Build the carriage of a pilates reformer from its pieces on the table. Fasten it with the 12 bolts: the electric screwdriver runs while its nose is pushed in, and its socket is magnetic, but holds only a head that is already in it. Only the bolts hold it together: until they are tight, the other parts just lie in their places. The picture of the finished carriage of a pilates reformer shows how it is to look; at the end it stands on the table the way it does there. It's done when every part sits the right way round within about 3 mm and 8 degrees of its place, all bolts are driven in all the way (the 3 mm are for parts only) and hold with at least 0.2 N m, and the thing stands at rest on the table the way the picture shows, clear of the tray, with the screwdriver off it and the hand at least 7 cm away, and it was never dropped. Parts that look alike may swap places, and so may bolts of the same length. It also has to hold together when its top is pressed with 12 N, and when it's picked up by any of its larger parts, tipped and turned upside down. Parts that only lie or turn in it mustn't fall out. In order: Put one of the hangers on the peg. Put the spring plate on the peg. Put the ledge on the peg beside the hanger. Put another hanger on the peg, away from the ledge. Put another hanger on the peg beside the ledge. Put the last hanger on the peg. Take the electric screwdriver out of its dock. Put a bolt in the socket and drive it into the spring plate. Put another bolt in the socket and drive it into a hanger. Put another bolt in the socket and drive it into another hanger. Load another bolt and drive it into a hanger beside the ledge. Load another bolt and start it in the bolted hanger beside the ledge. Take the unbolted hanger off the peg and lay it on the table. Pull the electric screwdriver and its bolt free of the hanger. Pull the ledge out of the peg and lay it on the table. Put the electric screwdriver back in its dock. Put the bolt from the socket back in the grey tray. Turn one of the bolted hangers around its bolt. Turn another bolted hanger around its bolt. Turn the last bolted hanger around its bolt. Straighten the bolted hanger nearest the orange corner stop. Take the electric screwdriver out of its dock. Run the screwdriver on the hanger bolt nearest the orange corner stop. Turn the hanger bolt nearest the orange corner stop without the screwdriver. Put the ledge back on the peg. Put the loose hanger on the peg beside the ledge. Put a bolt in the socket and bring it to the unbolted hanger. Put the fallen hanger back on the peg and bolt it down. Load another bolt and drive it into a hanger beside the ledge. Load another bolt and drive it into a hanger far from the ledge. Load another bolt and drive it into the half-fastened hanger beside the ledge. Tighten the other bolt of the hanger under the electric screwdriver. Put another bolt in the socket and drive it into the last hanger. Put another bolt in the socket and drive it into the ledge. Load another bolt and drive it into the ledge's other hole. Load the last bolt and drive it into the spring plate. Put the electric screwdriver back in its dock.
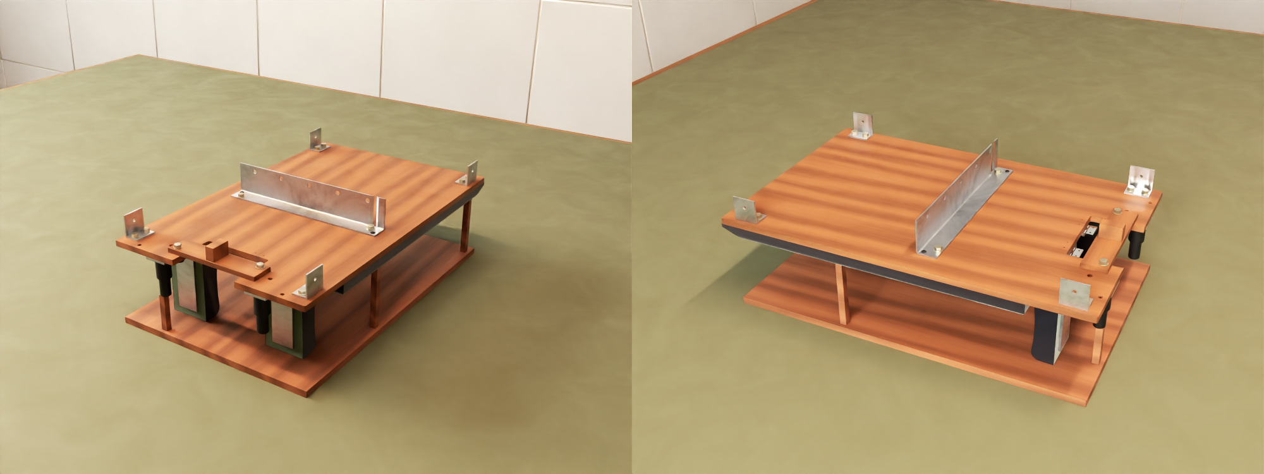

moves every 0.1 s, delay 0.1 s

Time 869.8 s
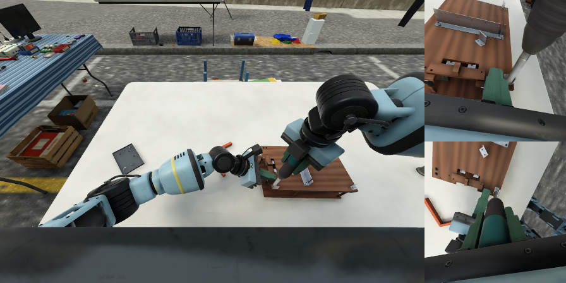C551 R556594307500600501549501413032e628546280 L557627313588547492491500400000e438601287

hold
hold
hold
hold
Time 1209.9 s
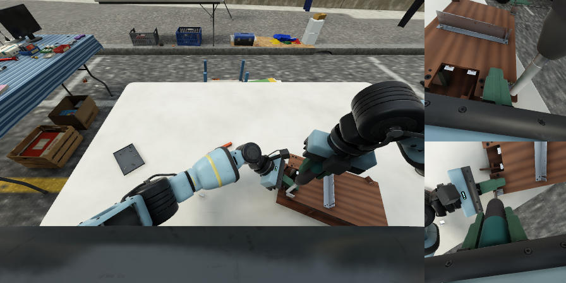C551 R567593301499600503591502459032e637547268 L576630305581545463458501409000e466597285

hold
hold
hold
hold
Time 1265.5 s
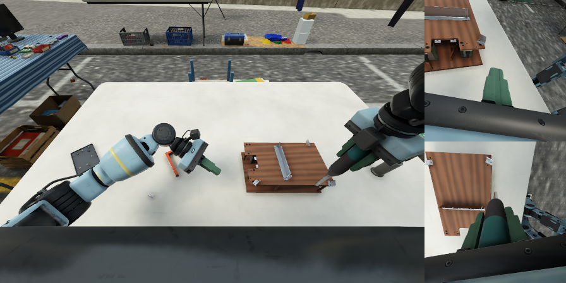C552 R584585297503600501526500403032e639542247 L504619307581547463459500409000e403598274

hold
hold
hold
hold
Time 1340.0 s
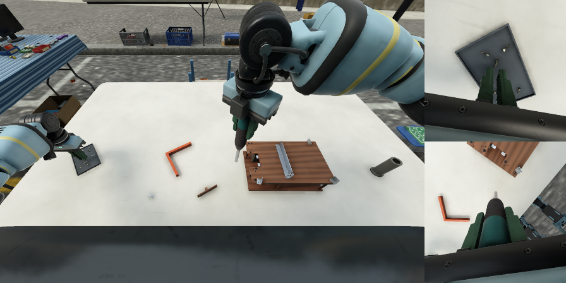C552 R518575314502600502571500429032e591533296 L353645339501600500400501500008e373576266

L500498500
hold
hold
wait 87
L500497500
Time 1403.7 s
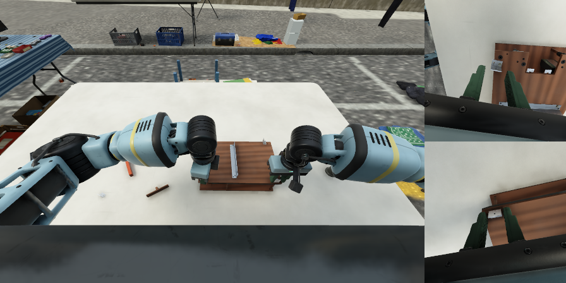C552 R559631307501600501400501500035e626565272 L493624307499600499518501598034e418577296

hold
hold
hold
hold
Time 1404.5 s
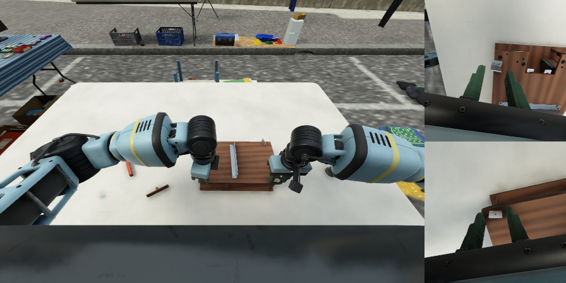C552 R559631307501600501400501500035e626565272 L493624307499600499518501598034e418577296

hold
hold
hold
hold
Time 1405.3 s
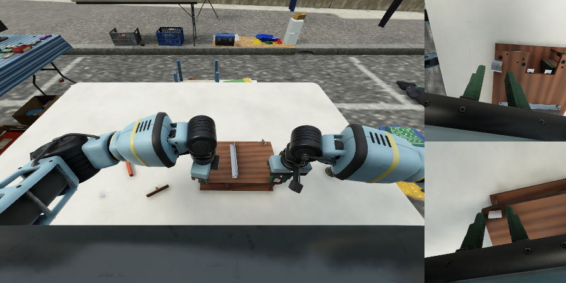C552 R559631307501600501400501500035e626565272 L493624307499600499518501598034e418577296

hold
hold
hold
hold
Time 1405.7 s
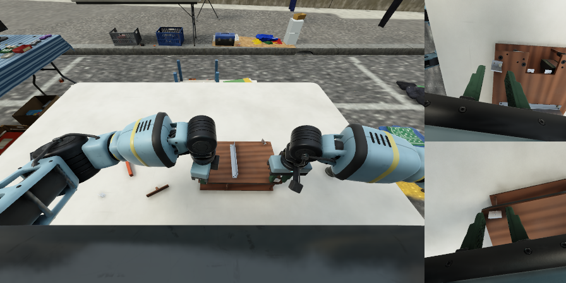C552 R559631307501600501400501500035e626565272 L493624307499600499518501598034e418577296

hold
hold
hold
hold
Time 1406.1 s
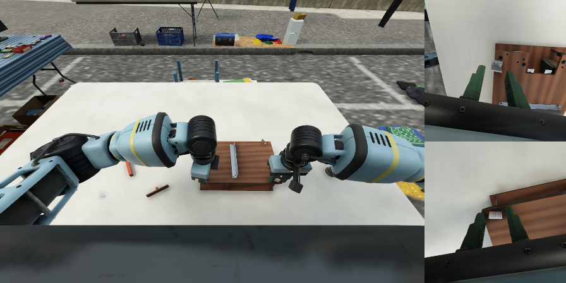C552 R559631307501600501400501500035e626565272 L493624307499600499518501598034e418577296

hold
hold
hold
hold
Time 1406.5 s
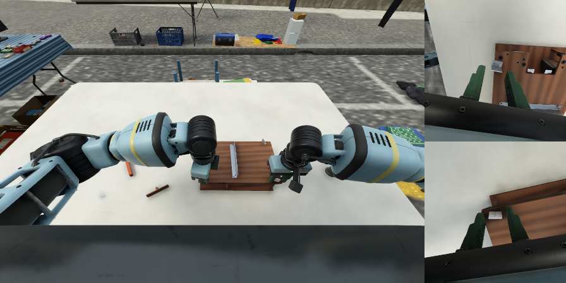C552 R559631307501600501400501500035e626565272 L493624307499600499518501598034e418577296

hold
hold
hold
hold
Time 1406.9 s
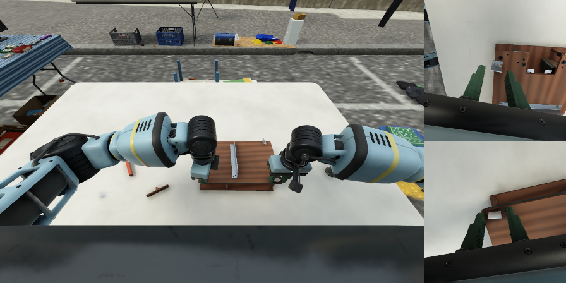C552 R559631307501600501400501500035e626565272 L493624307499600499518501598034e418577296

hold
hold
hold
hold
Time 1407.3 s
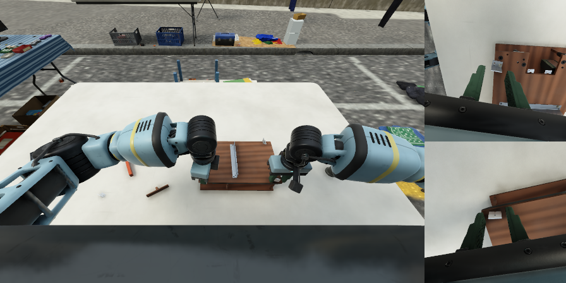C552 R559631307501600501400501500035e626565272 L493624307499600499518501598034e418577296

hold
hold
hold
hold
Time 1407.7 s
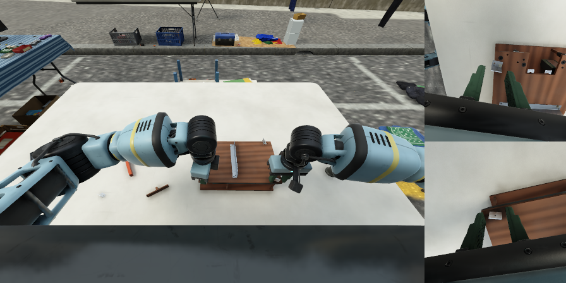C552 R559631307501600501400501500035e626565272 L493624307499600499518501598034e418577296

hold
hold
hold
hold
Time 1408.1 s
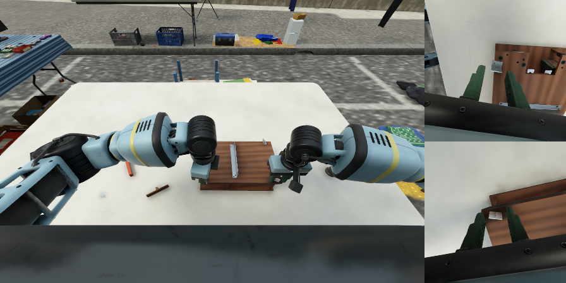C552 R559631307501600501400501500035e626565272 L493624307499600499518501598034e418577296

hold
hold
hold
hold
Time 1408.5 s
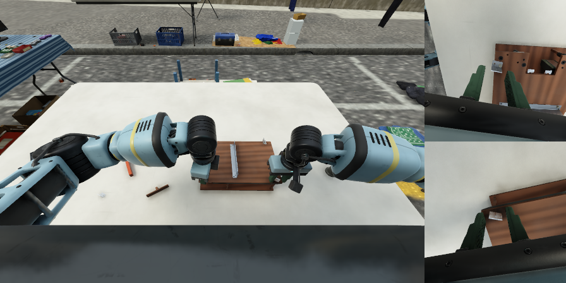C552 R559631307501600501400501500035e626565272 L493624307499600499518501598034e418577296

hold
L501502501
L502504502501499500500
L503509501501498499500
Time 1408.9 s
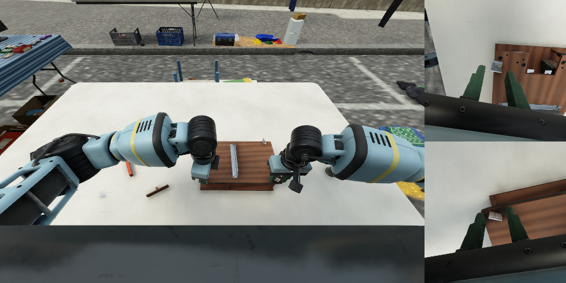C552 R559631307501600501400501500035e626565272 L494625307499600499518501598034e418577296

L502512501501498499500
L501514501
L500514500
L500511500
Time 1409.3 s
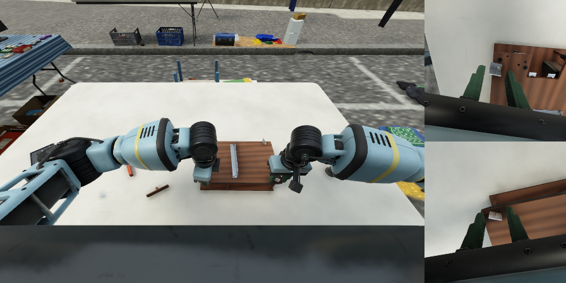C552 R559631307501600501400501500035e626565272 L494630307500600500516500599034e418580294

L500506500
L500502500
hold
L500500500500500500480
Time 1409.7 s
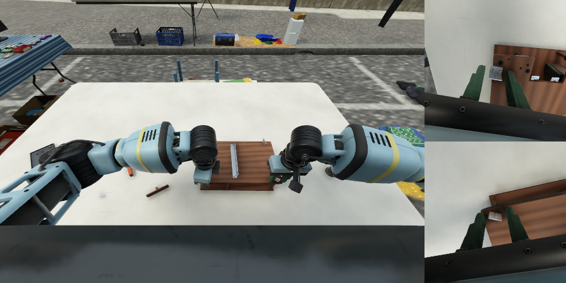C552 R559631307501600501400501500035e626565272 L494632307500600500516500599034e418581294

hold
hold
hold
hold
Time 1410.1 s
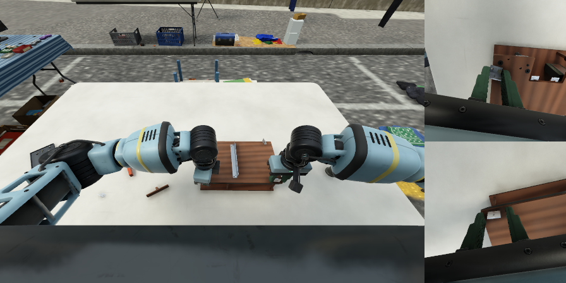C552 R559631307501600501400501500035e626565272 L494632307500600500516500599020e418581294

hold
hold
hold
hold
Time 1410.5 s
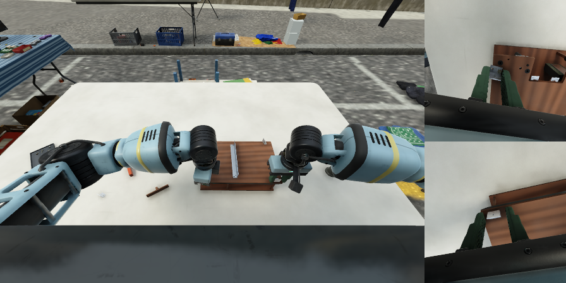C552 R559631307501600501400501500035e626565272 L494632307500600500516500599019e418581294

hold
hold
L500500500500506500500
L499500500500513500500
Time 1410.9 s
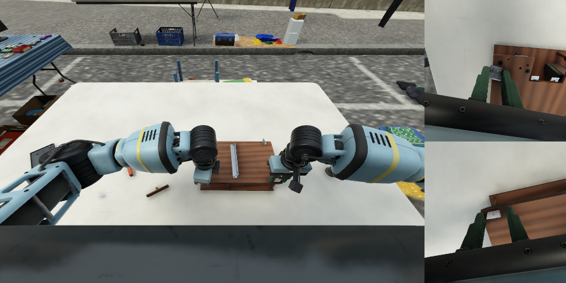C552 R559631307501600501400501500035e626565272 L494632307500600500519500598019e418581294

L499500500500516500500
L499500500500517500500
L499500500500517500500
L499500500500517500500
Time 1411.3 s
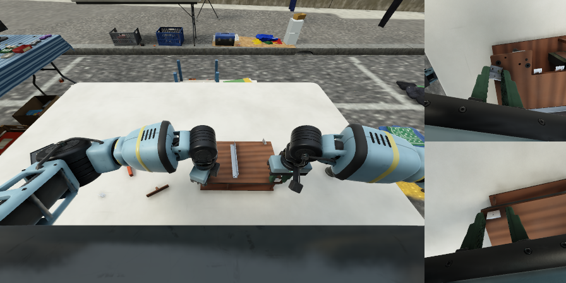C552 R559631307501600501400501500035e626565272 L494632307500600500546500589019e418579295

L499500500500517500500
L499500500500518500500
L498500500500518500500e498492504
L498500500500517500500
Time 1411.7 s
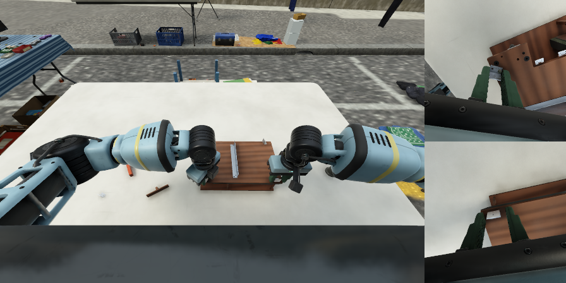C552 R559632307501600501400501500035e626565272 L493632307500600500567500574019e417576296

L499500500500517500500
L499500501500517500500
L499500501500517500500
L499500500500517500500
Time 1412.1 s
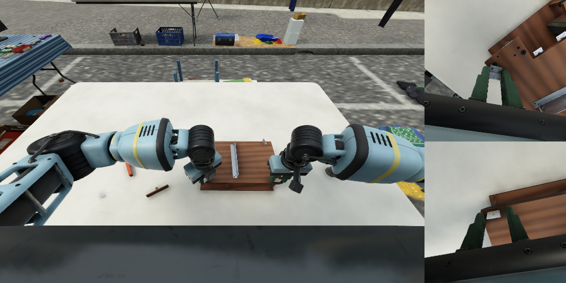C552 R559631307501600501400501500035e626565272 L493631307500600500582500557019e416574296

L499500500500517500500
L499500501500517500500
L499500501500517500500
L499500501500517500500
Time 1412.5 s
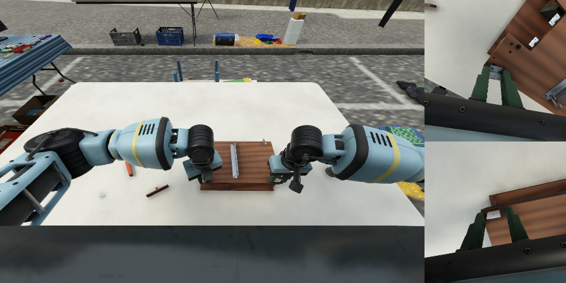C552 R559631307501600501400501500035e626565272 L493631307500600500594500534019e416573297

L499500500500517500500
L499500500500517500500
L499500500500517500500
L499500500500517500500
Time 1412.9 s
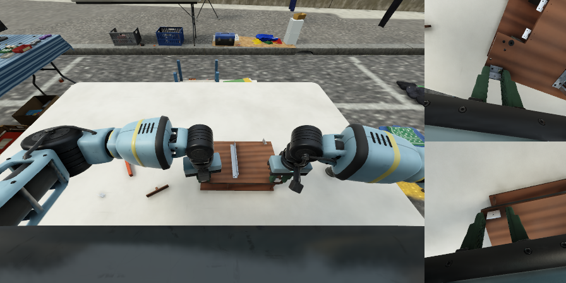C552 R558633307501600501400501500035e625566272 L491633307500600500600500507019e415573297

L499500500500511500500
hold
hold
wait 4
L499500500500500501515
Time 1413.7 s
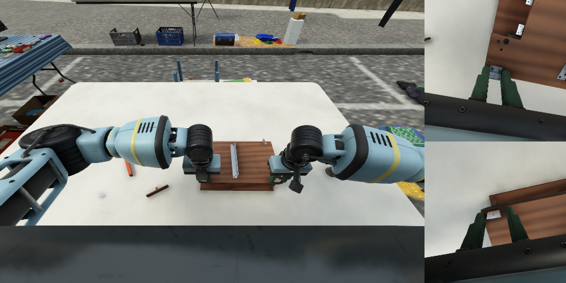C552 R558633307501600501400501500035e625566272 L491633307501600500600499500019e415572297

hold
L500499500500500500500
hold
hold
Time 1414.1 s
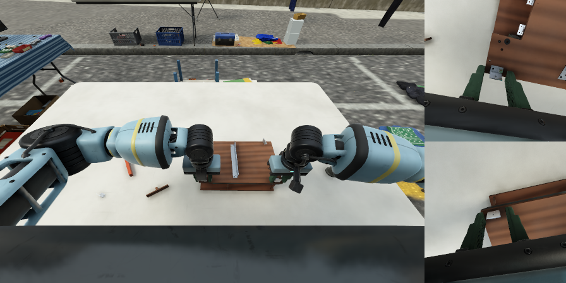C552 R559631307501600501400501500035e626565272 L492631308500600500600500499034e415570298

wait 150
R500498500 L500497500
R500494500 L500492500
R499486502500499500500 L500484500
R499479504500497500500 L500476500
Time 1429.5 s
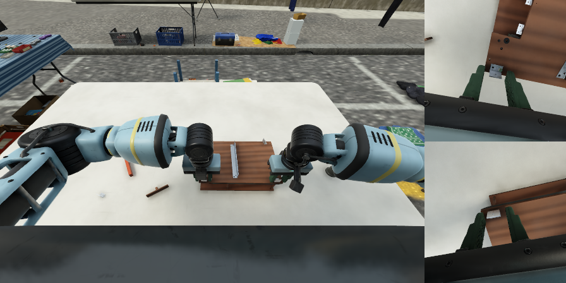C552 R558628307501600501400501500035e626563272 L492628307500600500600500499034e415569298

R500477511500490500500 L500477500
R500480520500480500500e495487509 L500484500
R499487526500472500500 L500492501
R499493528500468500500 L500496501
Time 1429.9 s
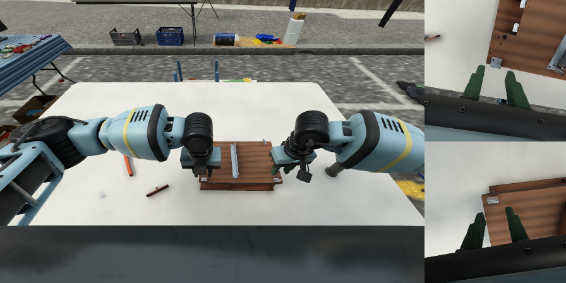C552 R558620313501600501402501479035e624559275 L492621308500600500600500499034e415565299

R499498527500467499500 L500499500
R499498526500466500500
R499499525500466500500
R499499524501466500500
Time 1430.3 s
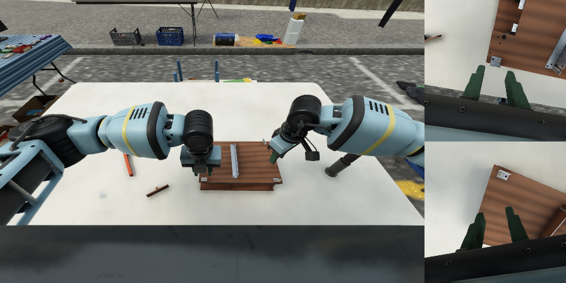C552 R558619326500600501428501431035e620558281 L492620308500600500600500499034e415565299

R499499523501465500500
R500499524500465499500e489494511
R499499525500466499500
R499498526500466500500
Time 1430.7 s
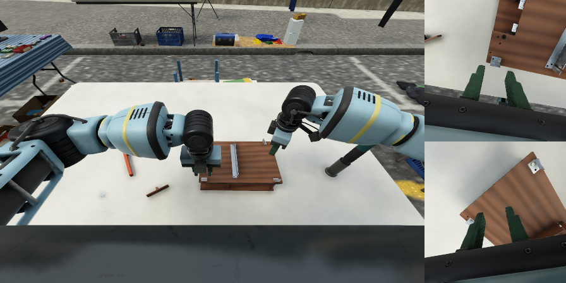C552 R557619336501600501472501404035e615557285 L492620308500600500600500499034e415565299

R499499526500468500500
R499500528501469500500
R499504526501474500500
R499507522500481499500
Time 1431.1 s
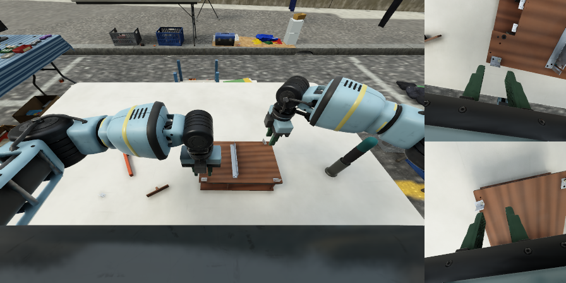C552 R557619348500600501516501401035e608556290 L492620308500600500600500499034e415565299

R499509515500489499500
R499508507
R500506501501499500500
R501504500
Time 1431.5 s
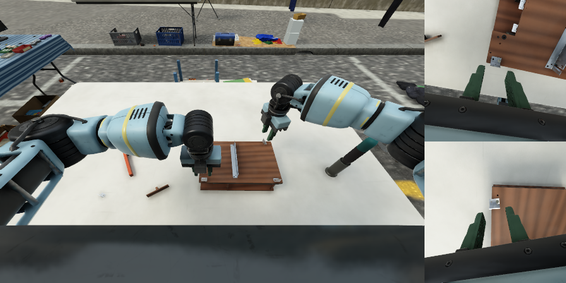C552 R557622352501600501525501403035e605558292 L492620308500600500600500499034e415565299

hold
hold
hold
hold
hold
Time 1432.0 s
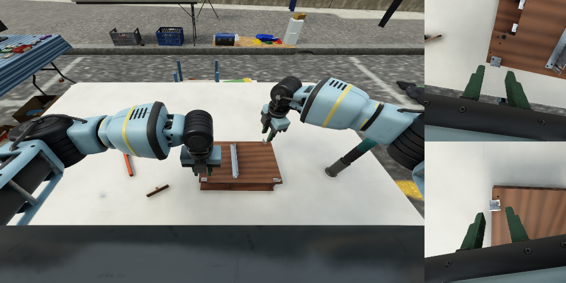C552 R557623352501600502525501403035e605558292 L492620308500600500600500499034e415565299

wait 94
R500501500
R500502500499502500500
R500503501499504501500
R499506501499508501500
R500509501500510501500
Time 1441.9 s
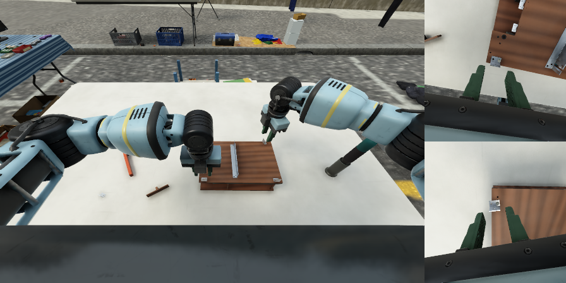C552 R557625352500600500519500402035e604559292 L492620308500600500600500499034e415565299

R500512500500507500500
R500513500500503500500
R499512500
R500510500
